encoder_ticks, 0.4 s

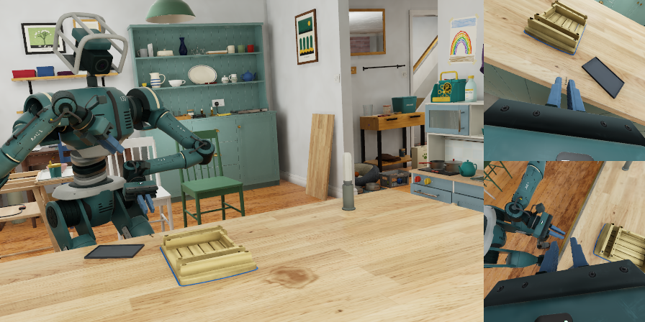R joints 40 52 -16 120 107 -93 139, 376 -172 299, 0 70 -71, 99 8 8, 24. L joints 53 15 -107 120 -13 -88 -83, 355 -60 77, 78 -33 -52, -34 -94 8, 12. Torso joints 386. Base. Camera 1494 -947 447, -62 77 -16, 78 62 -8
2504,2640,1860,3410,3263,986,3626,24,2650,2222,826,3415,1903,1052,1107,12,386,0,0,2048

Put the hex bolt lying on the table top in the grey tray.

2504,2640,1861,3410,3263,987,3626,24,2616,2166,782,3316,1850,1050,1108,12,386,0,0,2048
